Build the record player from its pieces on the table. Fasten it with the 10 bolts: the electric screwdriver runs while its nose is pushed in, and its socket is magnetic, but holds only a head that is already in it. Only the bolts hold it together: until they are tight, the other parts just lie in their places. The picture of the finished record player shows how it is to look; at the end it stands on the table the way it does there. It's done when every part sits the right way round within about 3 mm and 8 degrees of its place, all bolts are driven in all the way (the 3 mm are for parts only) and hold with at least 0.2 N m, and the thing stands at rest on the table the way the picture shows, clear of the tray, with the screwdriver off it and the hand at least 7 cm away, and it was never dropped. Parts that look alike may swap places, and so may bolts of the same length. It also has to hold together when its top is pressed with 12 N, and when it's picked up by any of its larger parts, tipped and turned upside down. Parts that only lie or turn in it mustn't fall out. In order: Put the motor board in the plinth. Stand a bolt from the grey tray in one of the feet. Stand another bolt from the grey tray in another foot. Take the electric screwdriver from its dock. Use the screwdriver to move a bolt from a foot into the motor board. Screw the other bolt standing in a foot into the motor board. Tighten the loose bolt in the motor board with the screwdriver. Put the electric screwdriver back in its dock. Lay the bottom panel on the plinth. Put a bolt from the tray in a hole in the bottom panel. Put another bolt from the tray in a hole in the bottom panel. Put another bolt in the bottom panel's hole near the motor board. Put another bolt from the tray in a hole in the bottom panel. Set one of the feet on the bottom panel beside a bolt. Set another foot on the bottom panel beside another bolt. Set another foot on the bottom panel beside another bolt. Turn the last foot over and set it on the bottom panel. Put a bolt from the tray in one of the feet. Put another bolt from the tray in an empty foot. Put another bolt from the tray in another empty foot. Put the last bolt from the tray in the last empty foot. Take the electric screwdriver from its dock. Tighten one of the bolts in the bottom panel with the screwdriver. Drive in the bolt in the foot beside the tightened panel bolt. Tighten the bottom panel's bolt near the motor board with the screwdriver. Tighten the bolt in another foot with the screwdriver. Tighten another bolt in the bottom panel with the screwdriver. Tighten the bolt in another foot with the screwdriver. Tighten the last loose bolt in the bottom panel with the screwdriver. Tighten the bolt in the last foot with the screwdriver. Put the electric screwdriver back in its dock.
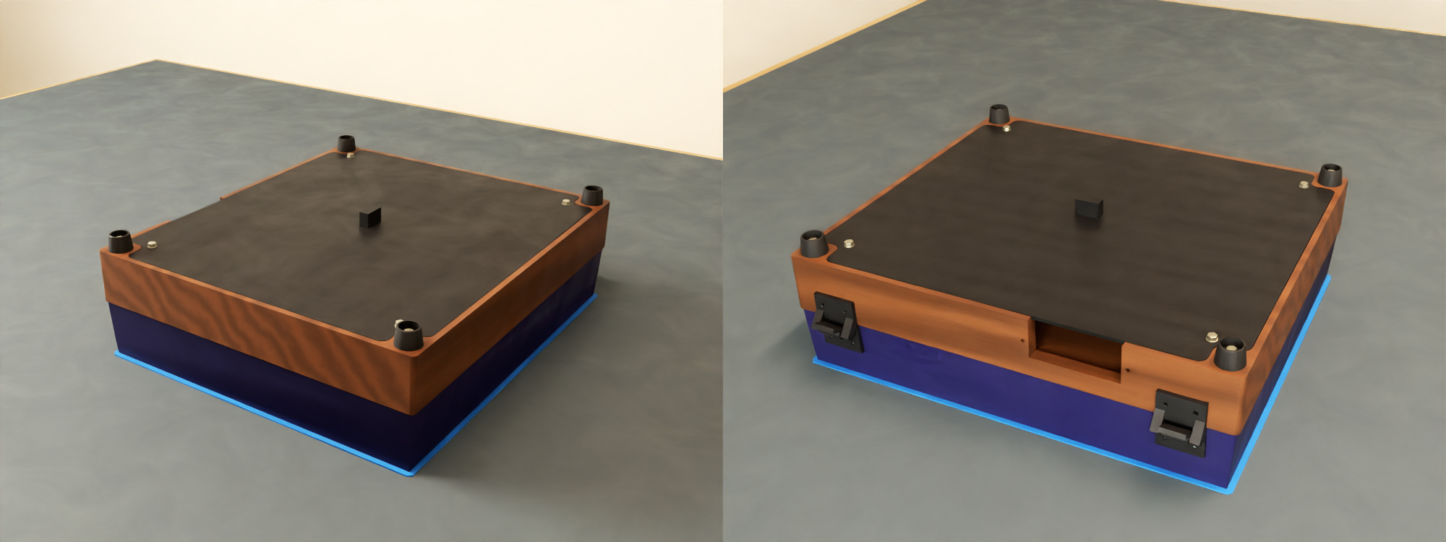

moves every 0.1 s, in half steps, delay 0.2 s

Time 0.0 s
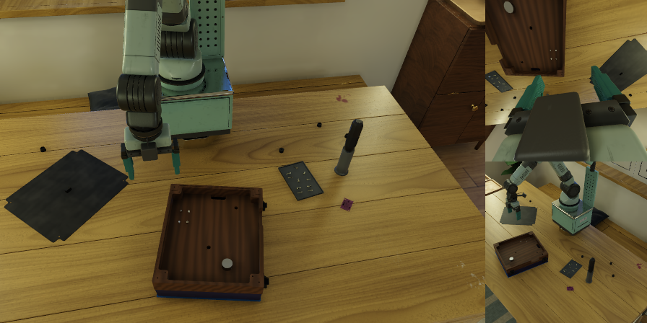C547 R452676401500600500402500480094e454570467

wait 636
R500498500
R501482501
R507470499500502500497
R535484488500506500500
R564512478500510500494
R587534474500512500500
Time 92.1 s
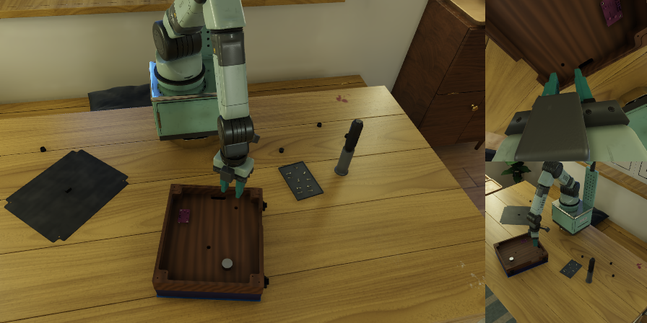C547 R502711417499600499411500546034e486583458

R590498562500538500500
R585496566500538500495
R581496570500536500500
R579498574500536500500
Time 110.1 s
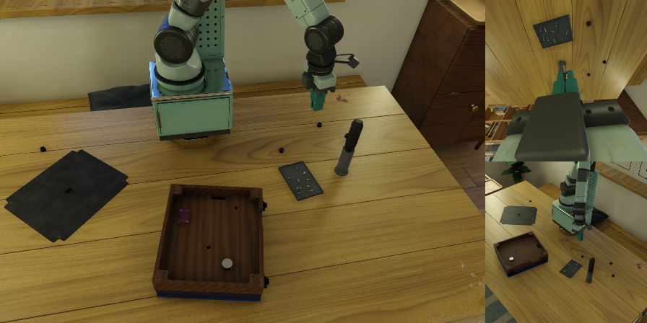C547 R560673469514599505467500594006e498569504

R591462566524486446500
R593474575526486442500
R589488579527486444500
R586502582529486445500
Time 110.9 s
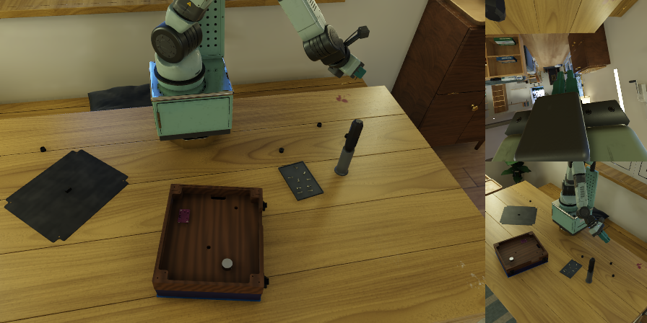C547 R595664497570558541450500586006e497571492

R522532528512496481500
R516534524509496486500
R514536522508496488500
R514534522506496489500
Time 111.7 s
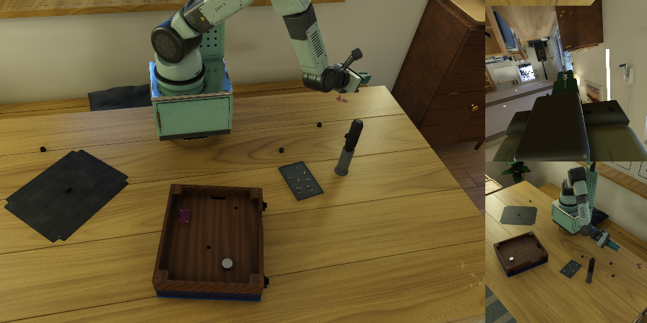C547 R605677509579531553444500583006e516588483

R508540509
R505542509502500496500
R502542509502498496500
R501544507503498497500
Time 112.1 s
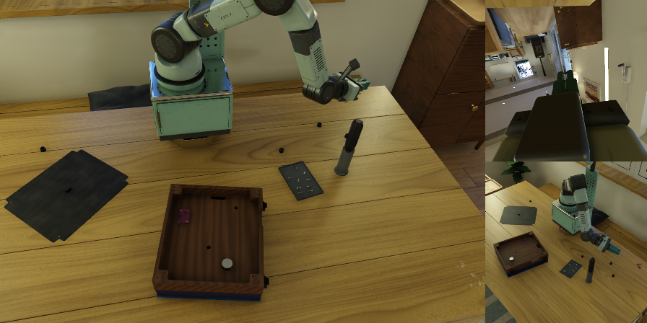C547 R607685512579527555443500582006e522596480

R501544504e524538497
R501542501501500499500
R501540501
R501540501
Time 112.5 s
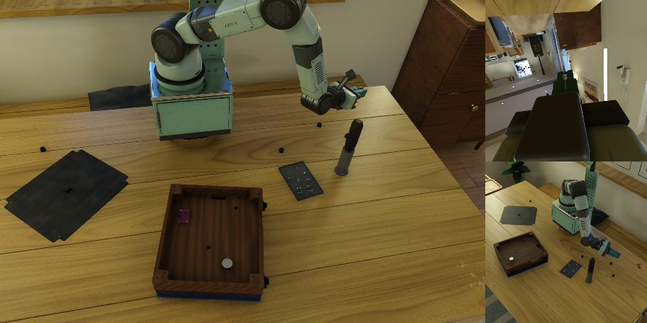C547 R607694513579525556442500582006e527604478

R501542501
R500542500
R497544500
R497544500
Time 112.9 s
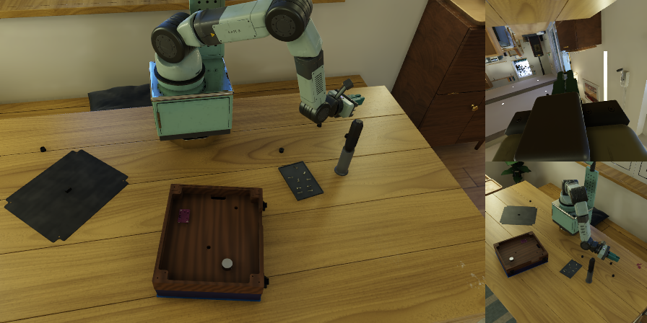C547 R607702513579524556442500582006e531611477

R499544501
R500544500
R500542500
R500542500e514538504
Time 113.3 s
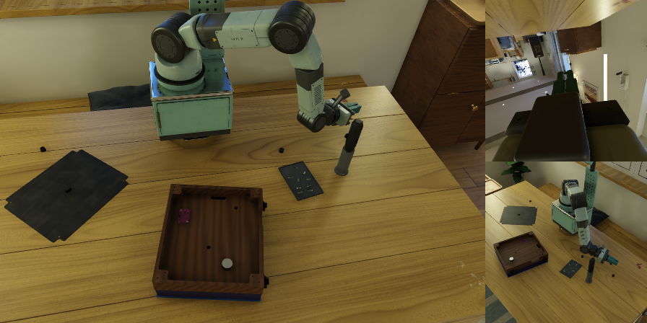C547 R607711513579524556442500582006e533619476

R501542501
R501542501
R501542499
R499544499
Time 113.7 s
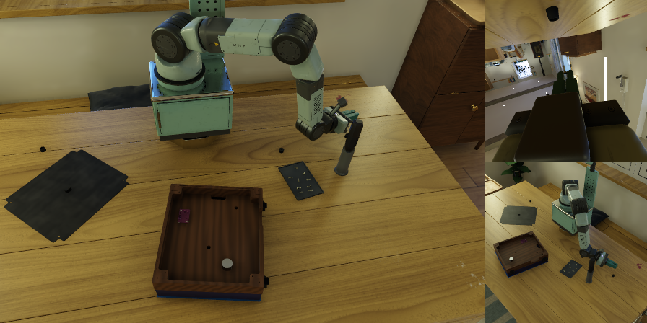C547 R607720514579524556442500582006e536627476

R499544499
R500542500
R501540499
R501534499
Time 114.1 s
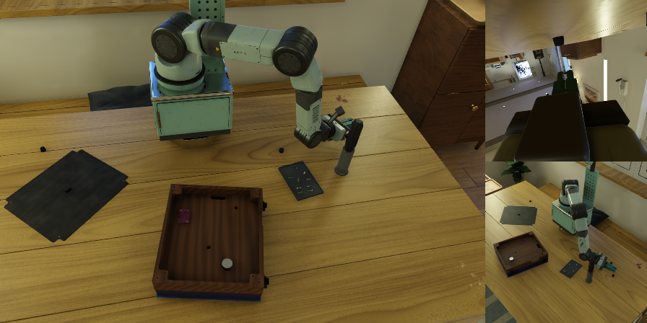C547 R607729513579524556442500582006e538635475

R499526499
R500514500
hold
hold
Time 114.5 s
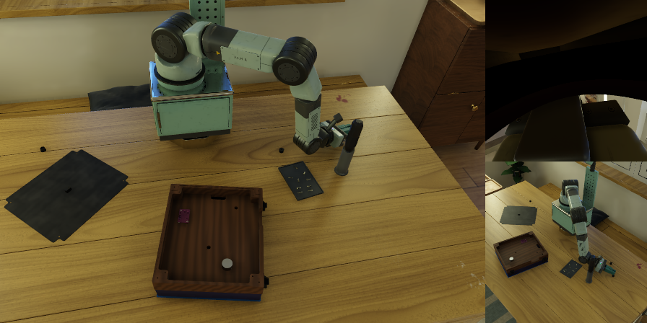C547 R607735513579524556442500582006e538642475

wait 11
R500502500
hold
R499502501
hold
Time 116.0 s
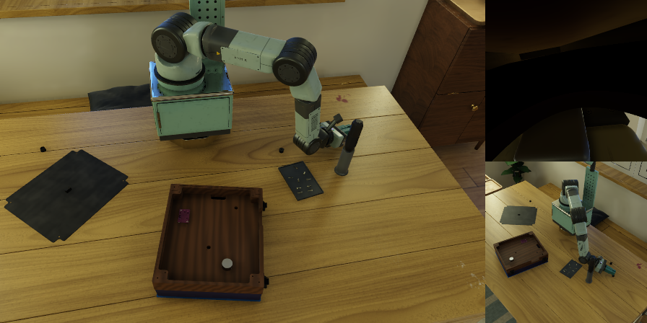C547 R608736513579524556442500582006e539643475

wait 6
R500502500
R500506500499498499500
hold
hold
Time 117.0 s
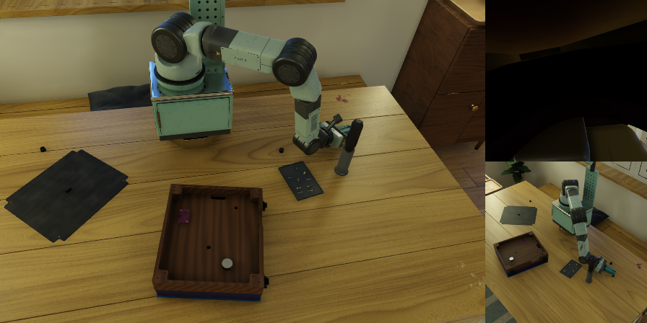C547 R607736513579524556442500582006e539643475

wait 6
R500502500
hold
R500504500
hold
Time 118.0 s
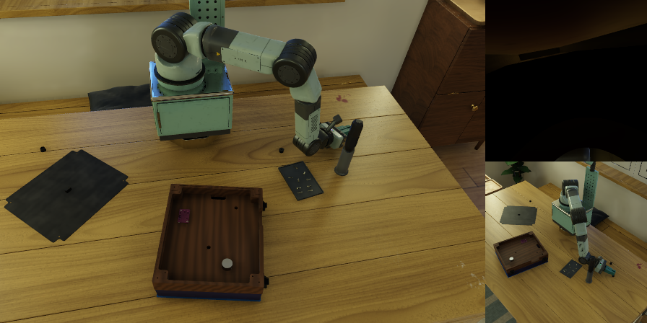C547 R607737513579524557442501581006e539644475

R500504500
hold
R500504500
R500504500
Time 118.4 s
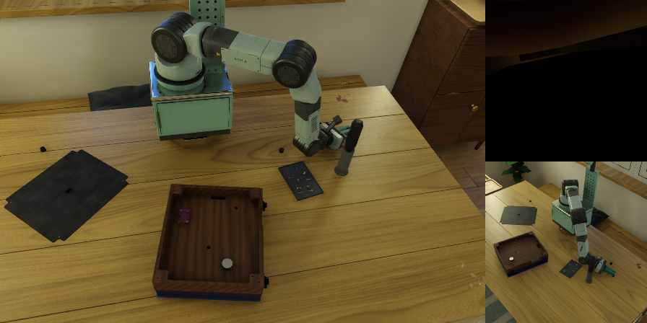C547 R607737513579524557442501581006e539645475

R500504500
R500504500
hold
hold
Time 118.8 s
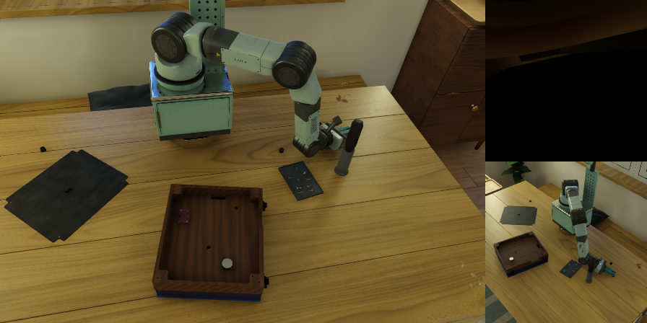C547 R607738513579524557442501581006e539646475

hold
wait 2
Re475512447
hold
hold
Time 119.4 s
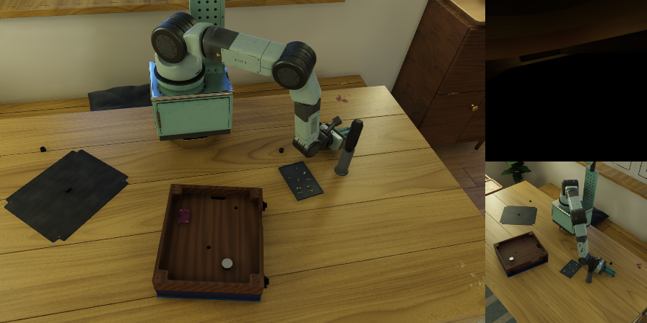C547 R607738513579524557442501581006e539646475

R500498503500500500515
R500500500500500500509
R500500500
hold
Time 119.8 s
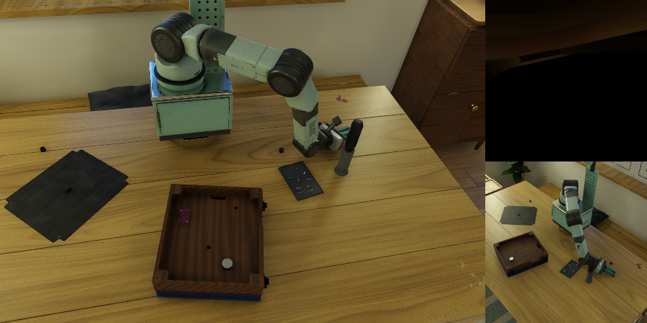C547 R607738513579524556442501581017e536648468

hold
hold
hold
hold
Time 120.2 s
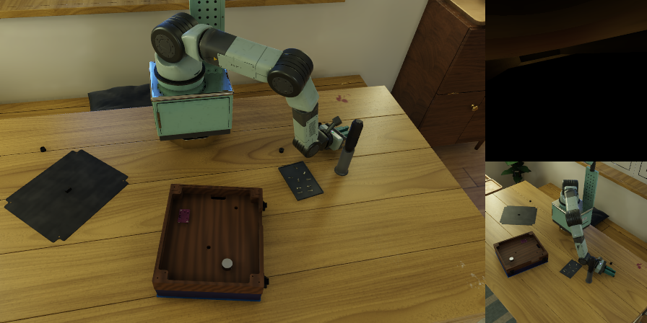C547 R607738513579524557442501581015e536648468

hold
hold
hold
hold
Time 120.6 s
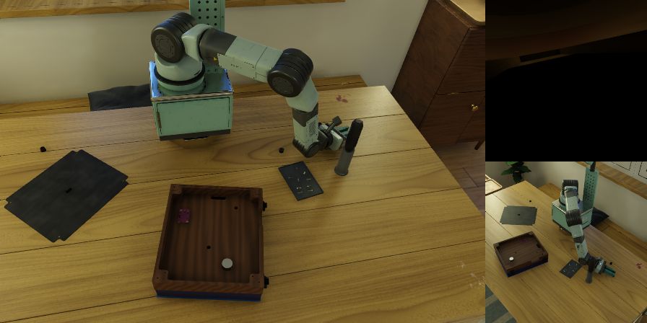C547 R607738513579524557442501581015e536648468

hold
hold
hold
hold
